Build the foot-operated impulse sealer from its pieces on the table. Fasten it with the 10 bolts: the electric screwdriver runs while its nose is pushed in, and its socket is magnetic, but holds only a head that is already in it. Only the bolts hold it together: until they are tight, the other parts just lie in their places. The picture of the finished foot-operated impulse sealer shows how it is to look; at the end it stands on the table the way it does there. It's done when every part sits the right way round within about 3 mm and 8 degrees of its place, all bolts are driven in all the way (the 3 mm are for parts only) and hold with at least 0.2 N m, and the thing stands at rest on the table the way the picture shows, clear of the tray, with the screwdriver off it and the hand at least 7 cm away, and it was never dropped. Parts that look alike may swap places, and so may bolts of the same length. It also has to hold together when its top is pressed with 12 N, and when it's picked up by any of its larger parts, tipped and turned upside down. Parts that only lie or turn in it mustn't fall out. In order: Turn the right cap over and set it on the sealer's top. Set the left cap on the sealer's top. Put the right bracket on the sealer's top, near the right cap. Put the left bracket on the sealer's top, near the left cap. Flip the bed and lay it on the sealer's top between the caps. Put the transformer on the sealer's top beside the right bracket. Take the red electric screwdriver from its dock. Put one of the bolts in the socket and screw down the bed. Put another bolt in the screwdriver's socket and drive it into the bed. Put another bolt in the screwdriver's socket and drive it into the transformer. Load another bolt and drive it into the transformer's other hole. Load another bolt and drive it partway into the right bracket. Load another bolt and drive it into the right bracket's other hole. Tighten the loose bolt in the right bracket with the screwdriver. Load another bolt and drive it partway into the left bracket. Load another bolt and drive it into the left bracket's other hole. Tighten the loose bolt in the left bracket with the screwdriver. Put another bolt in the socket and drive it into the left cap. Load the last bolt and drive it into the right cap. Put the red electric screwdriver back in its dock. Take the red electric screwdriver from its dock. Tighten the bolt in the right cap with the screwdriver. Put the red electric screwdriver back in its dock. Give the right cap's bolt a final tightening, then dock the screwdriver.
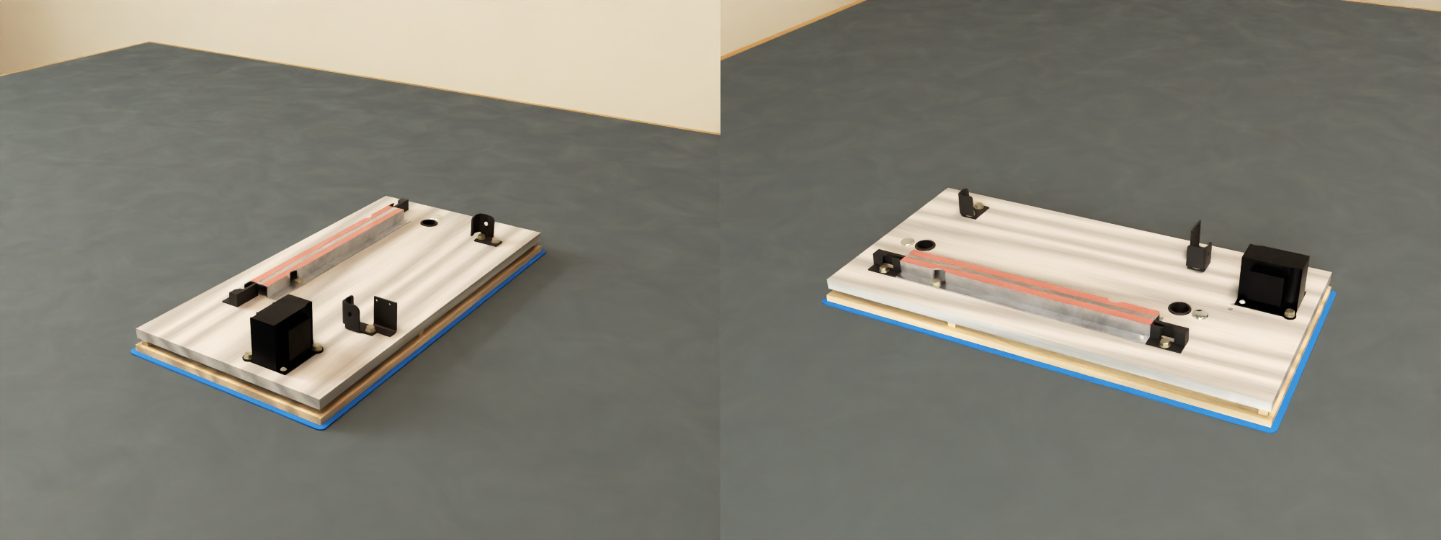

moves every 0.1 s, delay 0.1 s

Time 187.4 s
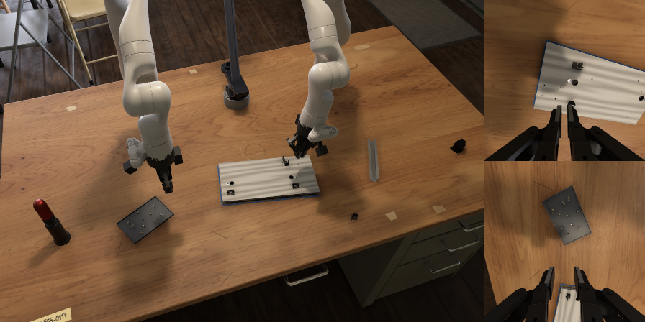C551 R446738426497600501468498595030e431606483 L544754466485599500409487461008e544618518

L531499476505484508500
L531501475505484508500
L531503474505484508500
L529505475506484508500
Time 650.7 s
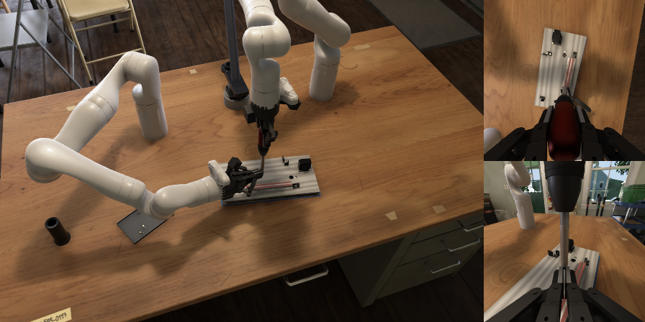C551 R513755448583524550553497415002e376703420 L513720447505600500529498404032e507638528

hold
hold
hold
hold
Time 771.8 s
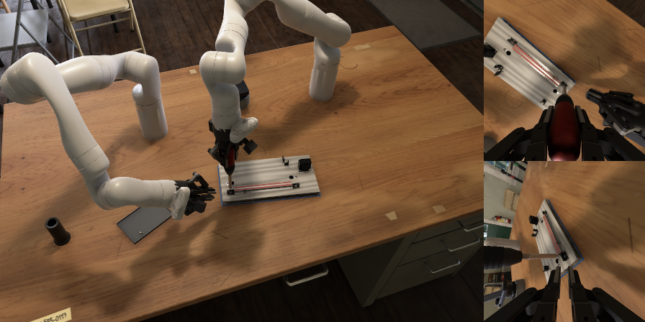C551 R475757429567563539466573441011e383649435 L487732442502600496432499427032e505645520

R487500494507512513500
R486500494507512513500
R487500494507512512500
R487501494507512512500
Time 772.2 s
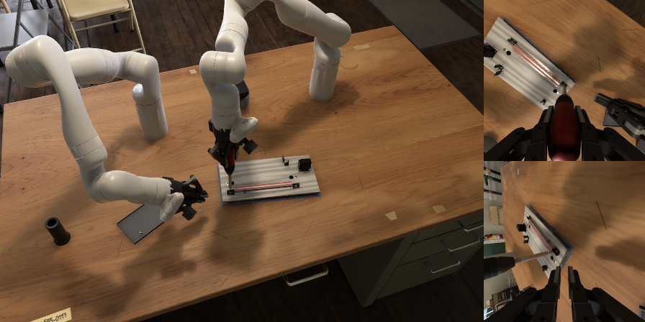C551 R469757427561571535442570458011e389641439 L487732442502600496432499427032e505645520

R487501494507512512500
R488501495506513512500
R487501494506513512500
R486501495506513512500
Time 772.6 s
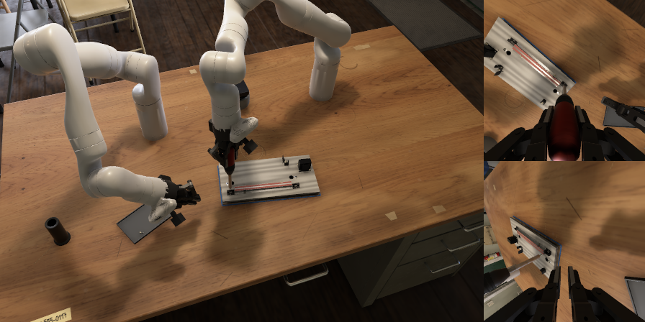C551 R463757425554578532425562478011e395635442 L487732442502600496432499427032e505645520

R485501495505514511500
R486500495505514511500
R486501495505514511500
R487501494504515511500
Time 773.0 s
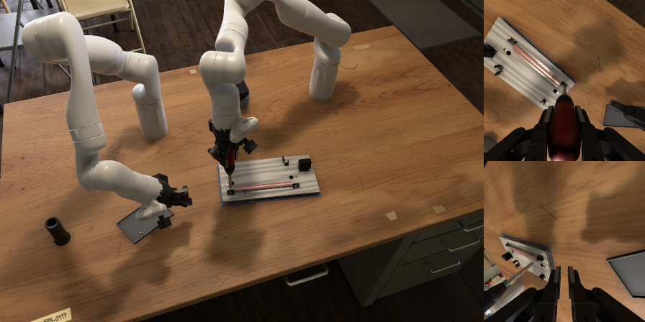C551 R456758423548583528413550500011e400630445 L487732442502600496432499427032e505645520

R486502495504515511500
R487501494504515511500
R487501494504515510500
R487500494504515510500
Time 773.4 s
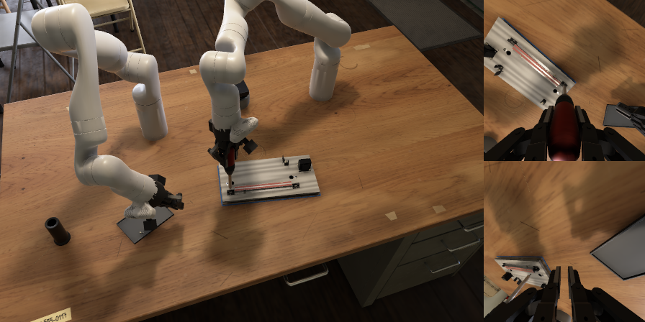C551 R451758421540588524409535523011e406626448 L487732442502600496432499427032e505645520

R486502495504515510500
R487502494503516510500
R487502494502516510500
R488502495502516509500
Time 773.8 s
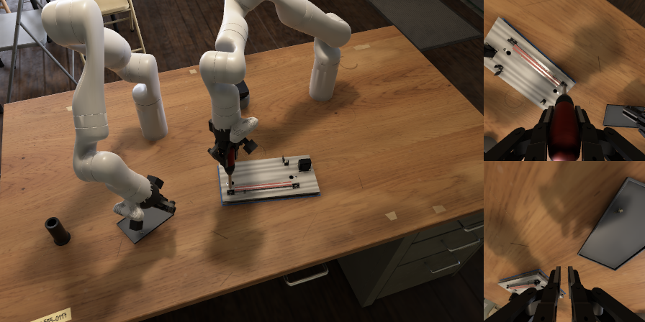C551 R445758419533592521413520546011e411624450 L487732442502600496432499427032e505645520

R486502496502516509500
R485502495501516509500
R487502495501516509500
R487503495501517508500
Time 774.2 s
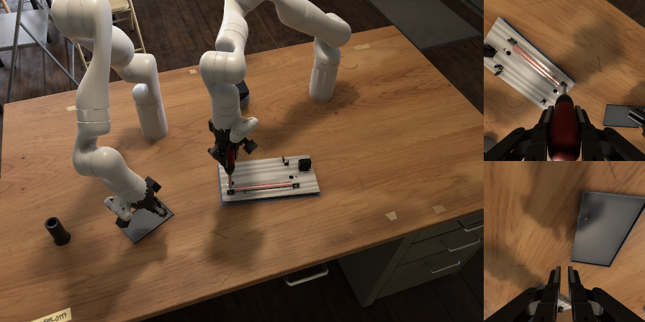C551 R439759417525595517425508566011e416622452 L487732442502600496432499427032e505645520

R487503495501517508500
R486503495501517508500
R487504495500517508500
R486504494499517508500
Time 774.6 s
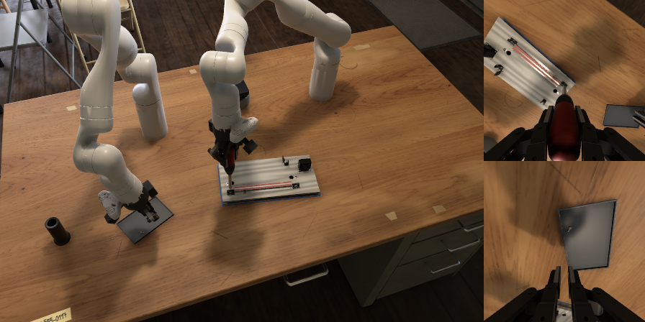C551 R433760415518598513444499583011e421621453 L487732442502600496432499427032e505645520

R487504495499517508500
R488504495499517507500
R489505496499517507500
R488506496499518507500
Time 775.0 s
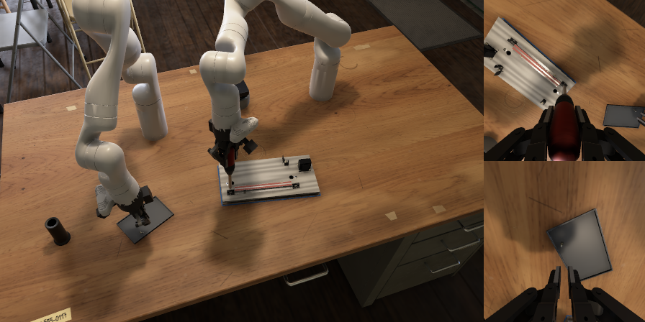C551 R428762413510599509468495594011e426620454 L487732442502600496432499427032e505645520

R489507496498518506500
R489508497498517506500
R492509497498515506500
R494508497497513505500
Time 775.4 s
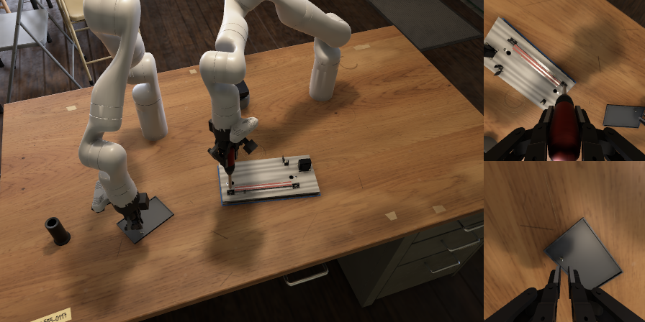C551 R423765411503600505494495600011e432621453 L487732442502600496432499427032e505645520

R496506499498509503500
R497505500499506502500
hold
hold
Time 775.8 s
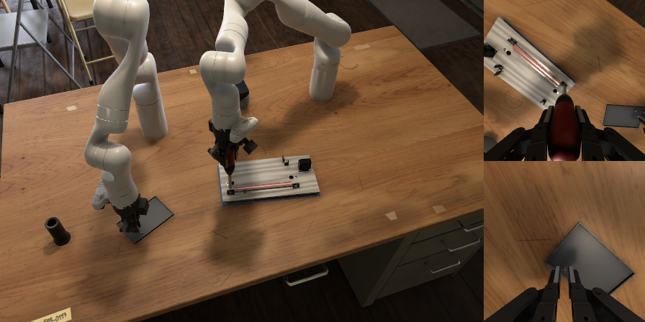C551 R421768410498600502509498600011e436623452 L487732442502600496432499427032e505645520

hold
hold
hold
hold
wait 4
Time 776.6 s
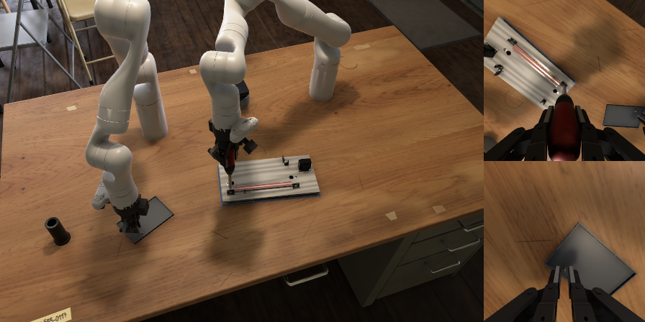C551 R421768410498600502510498600011e436623452 L487732442502600496432499427032e505645520

hold
hold
hold
hold
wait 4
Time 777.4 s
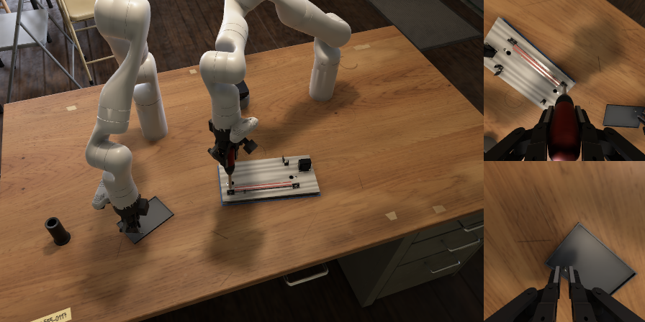C551 R421768410498600502510498600011e436623452 L487732442502600496432499427032e505645520

hold
hold
hold
hold
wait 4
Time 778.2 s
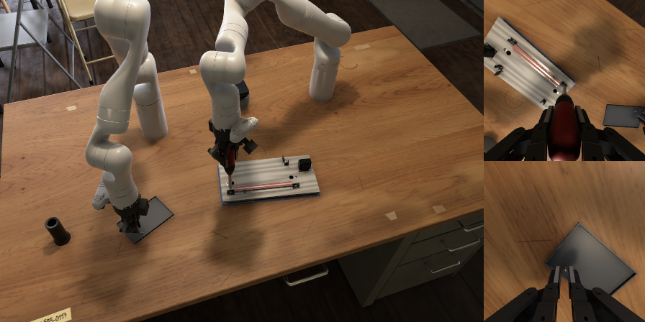C551 R421768410498600502510498600011e436623452 L487732442502600496432499427032e505645520

hold
hold
hold
hold
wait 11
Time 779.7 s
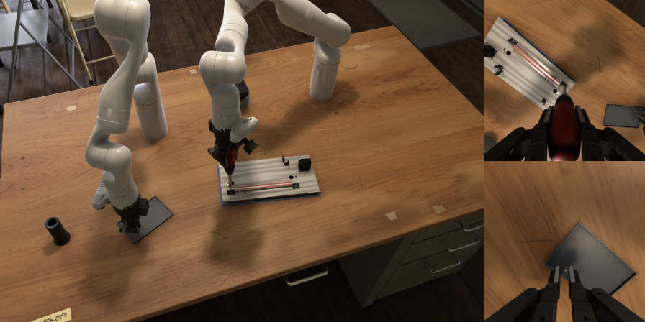C551 R421768410498600502510498600011e436623452 L487732442502600496432499427032e505645520

hold
hold
hold
hold
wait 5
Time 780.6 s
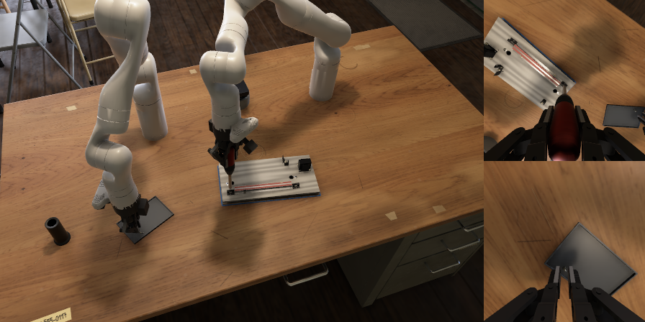C551 R421768410498600502510498600011e436623452 L487732442502600496432499427032e505645520

hold
hold
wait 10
R500501500 L500501500
R500502499 L501504499
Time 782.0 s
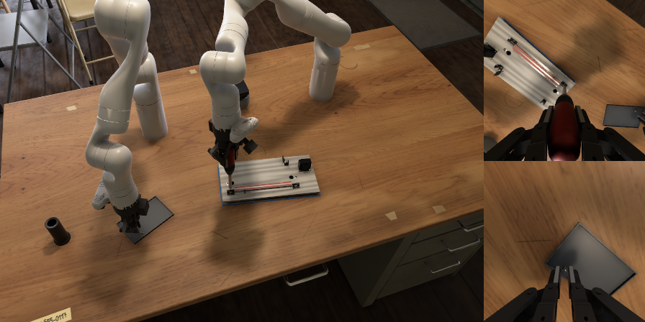C551 R421768410498600502510498600011e436623452 L487732442502600496432499427032e505645520

R500504499 L501507498e496506498
R501507499500499500500 L501510498
R501509500 L501511499
R500509500500499500500 L500509500
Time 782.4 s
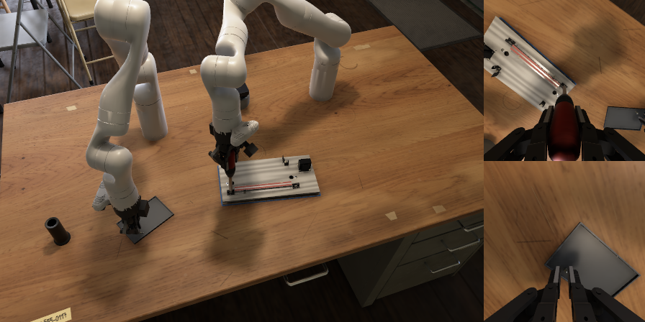C551 R421770410498600502509498600011e436624451 L487735441502600496432499427032e503647519

R499508499 L500505500
R500506500 L500501499
R500503500 L501501500
R500502500 L501500501
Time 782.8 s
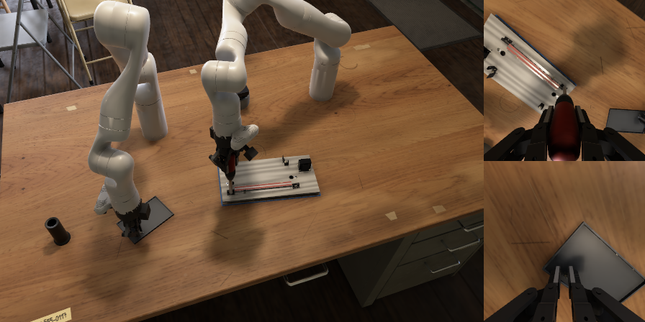C551 R421773410498600502508498600011e436626448 L487738441502600496432499427032e503648519

L501500502
L499500502
R500502501500500500489 L498500501
L498500499
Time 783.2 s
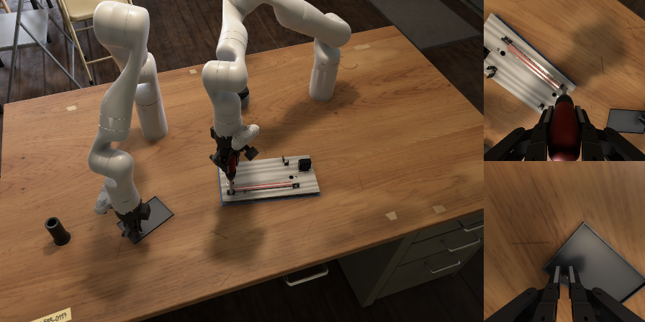C551 R421773410498600502508498600011e436626448 L488739441502600496432499427032e503648520

L499500497
R500502502 L501499497
L502498499
L502500501
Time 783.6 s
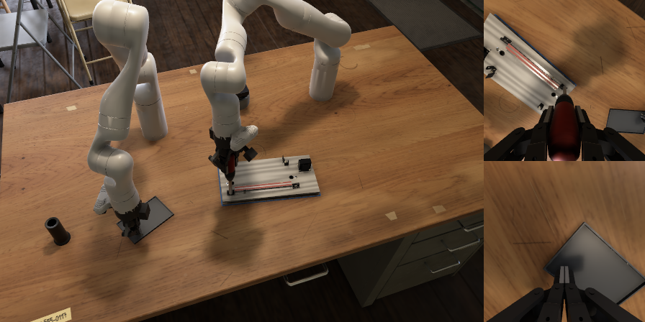C551 R421773410498600501508499600000e435625449 L487739441502600496432499427032e503649519

L501499502
R500500500500500500500 L499499500
L499499499
hold
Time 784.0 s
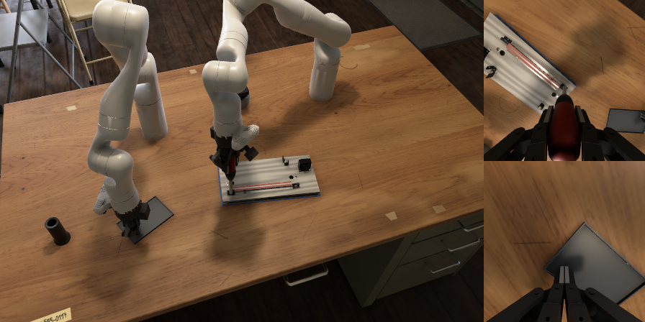C551 R421773410498600501508499600000e435625449 L487739441502600496432498427032e503648520

hold
hold
hold
R500501501
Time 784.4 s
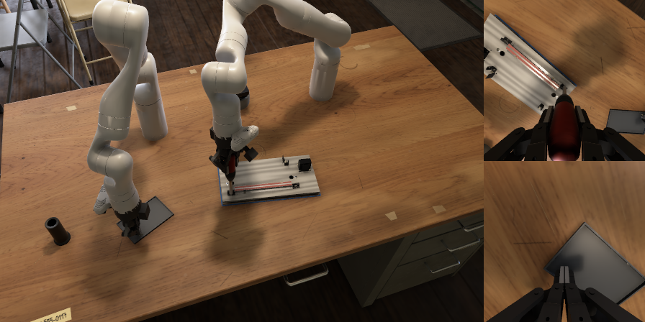C551 R421773410498600501508499600000e435625449 L487739441502600496432499427032e503648519

R501503502 L499499501
R501505503501500501500
hold
L500500500
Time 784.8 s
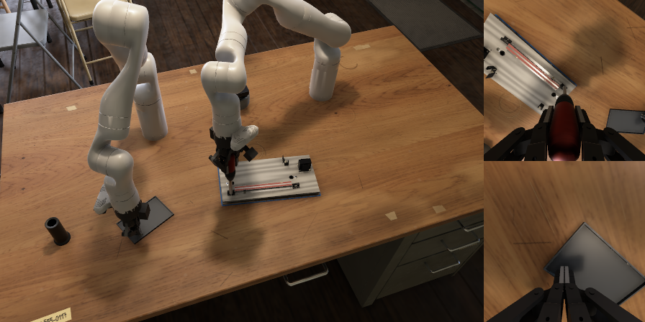C551 R421773410498600501508499600000e436625449 L487739441502600496432499427032e503648519

R500505502 L501500500
L502501500
hold
L501499500
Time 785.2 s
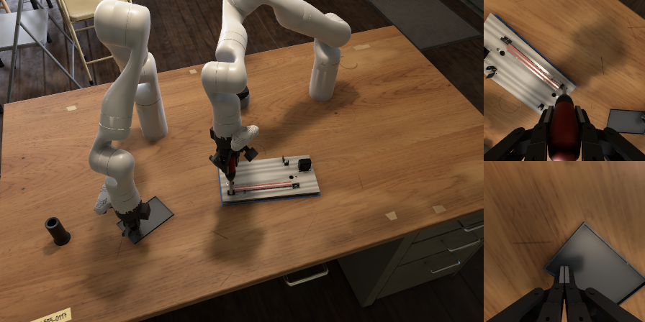C551 R421773410497600501508499600000e436625449 L487739441502600496432499427032e503648519

hold
hold
L500499500
hold
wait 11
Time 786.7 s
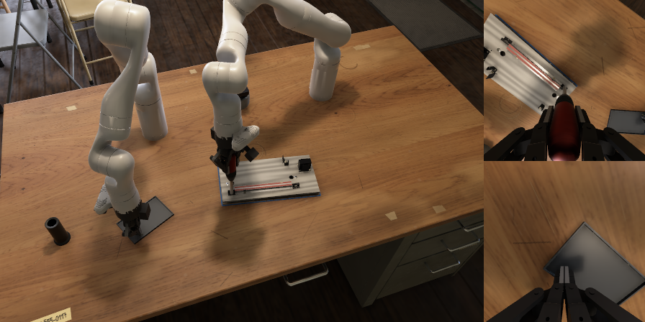C551 R421773410497600501508499600000e436625449 L488739441502600496432499427032e503648519

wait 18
R500505502501500500514
R500505502501500500512
L501500500501500500500
hold
L502500501
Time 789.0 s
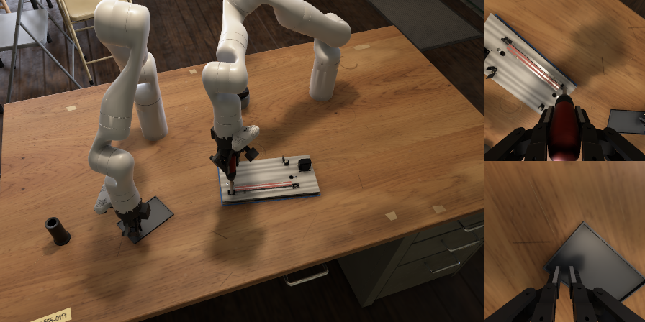C551 R421773410498600502508499600011e436625449 L488739441502600497432499427032e503648519

R500503502 L501500502
R500501502 L499500503
R500499502 L498500501
R499496501 L499500498
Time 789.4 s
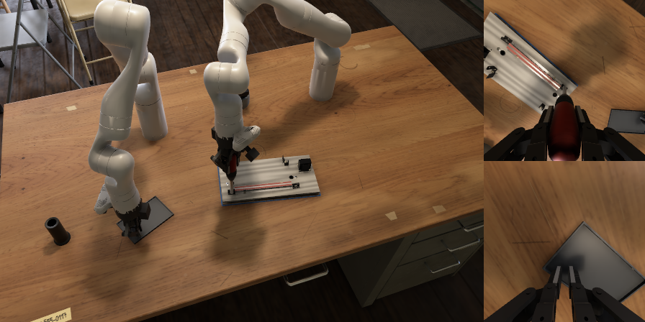C551 R421773410498600502508498600012e436625449 L488739442502600497432499427032e503648519

R499494500
R499494499 L502499498
L502500500
R500499500 L502500501
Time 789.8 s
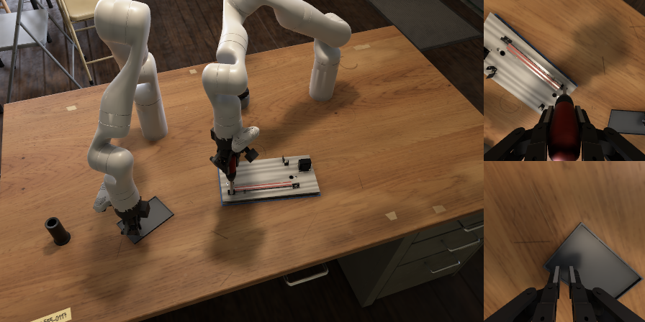C551 R421771410498600502508498600012e436624450 L488740441502600497432499427032e503648519

L500500502
L499500502
L499500501
L500500499
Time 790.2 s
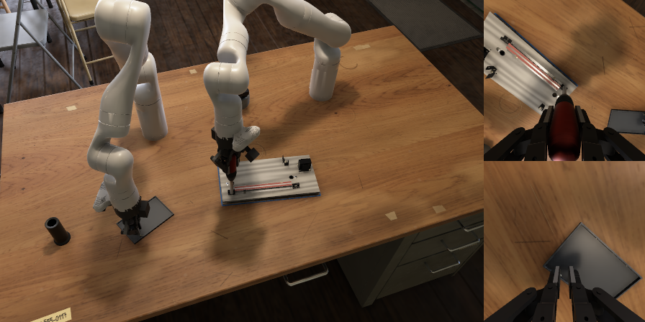C551 R421771410497600502508498600012e436624450 L488740441502600497432499427032e503648519

hold
L501501499
L501502500
L501504500
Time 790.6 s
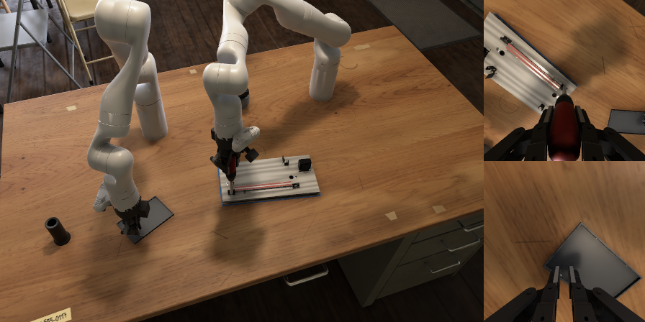C551 R421771410497600502508498600012e436624450 L488740441502600497432499427032e503648519

L500505501
L500506501
hold
L500505500
